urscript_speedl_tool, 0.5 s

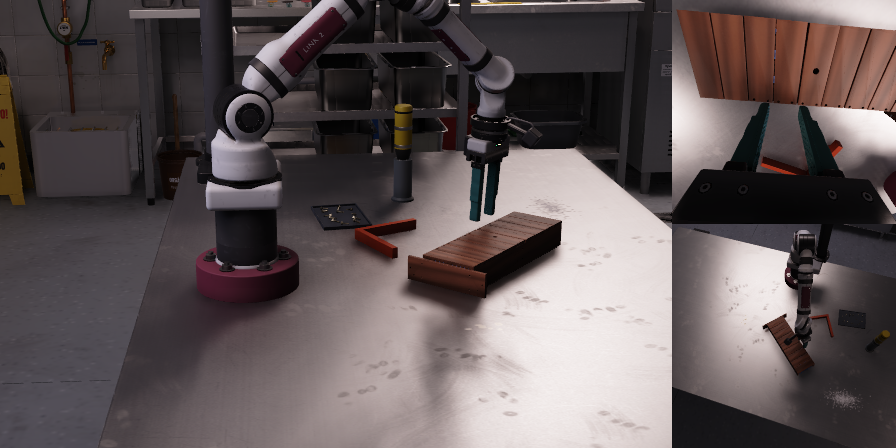R 258 545 1789, -5 100 4, -63 0 -78, 37. Camera 621, 0 30 95, 100 1 0

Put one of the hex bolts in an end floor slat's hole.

speedl(in_tool([-0.213, -0.013, 0.006, 0.01, 0.05, 0.48]), a=5)
rq_move(219)
